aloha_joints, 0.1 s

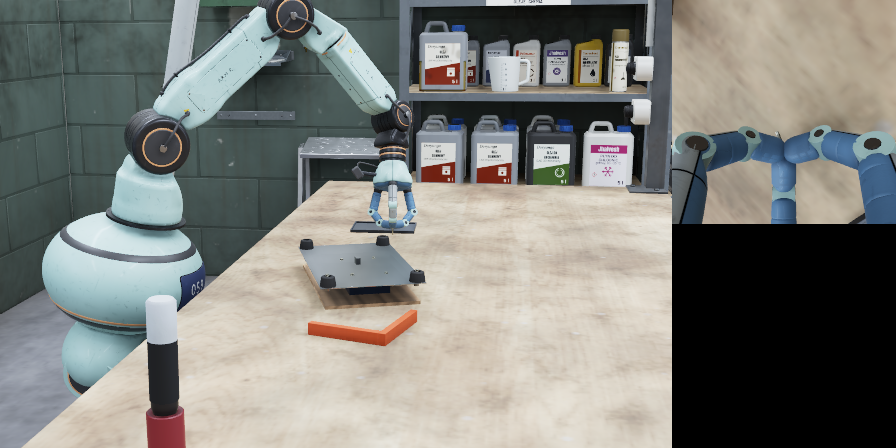R joints -32 31 98 -33 57 -43, 430 178 793, 5 -40 -92, -12 91 -40, 0, tips 0 -7 132, 7 4 132, -7 4 132. Torso joints 155. Base. Camera 685 -1849 1244, -18 96 -21, 98 18 -1
[-0.558, 0.549, 1.705, -0.572, 0.988, -0.748, 0.00, 0.000, -0.007, 0.132, 0.007, 0.004, 0.132, -0.007, 0.004, 0.132, 0.155, 0.000, 0.000, 0.000]

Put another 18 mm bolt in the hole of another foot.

[-0.558, 0.550, 1.705, -0.572, 0.988, -0.749, 0.00, 0.000, -0.004, 0.130, 0.000, -0.001, 0.126, -0.001, 0.000, 0.127, 0.155, 0.000, 0.000, 0.000]
